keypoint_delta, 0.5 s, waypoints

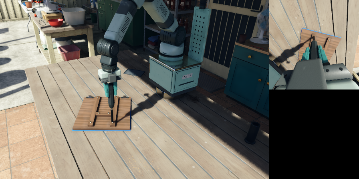R -112 522 884, 0 100 0, -91 0 -41, 29. Camera 729, 0 49 87, 100 0 0

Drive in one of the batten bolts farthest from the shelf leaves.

R500504501474500487527500510
